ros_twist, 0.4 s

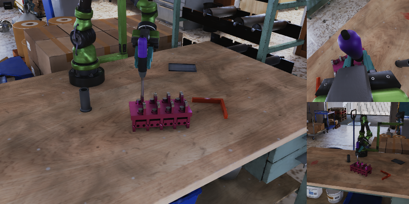R 441 45 231, 56 -47 -69, -64 -77 0, 31. Camera 1270 -463 631, -72 49 -49, 55 84 2

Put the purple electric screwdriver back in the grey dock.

twist: {linear: {x: -0.019, y: -0.026, z: 0.056}, angular: {x: 0.04, y: 0.01, z: -0.22}}
gripper: {position: 0.000}
